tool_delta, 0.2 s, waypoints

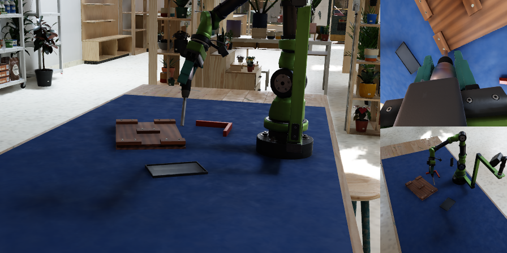R -14 241 1622, -36 87 -33, 16 41 90, 37. Camera 434, 1 23 97, 100 -2 0

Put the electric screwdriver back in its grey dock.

R470517465491504510463
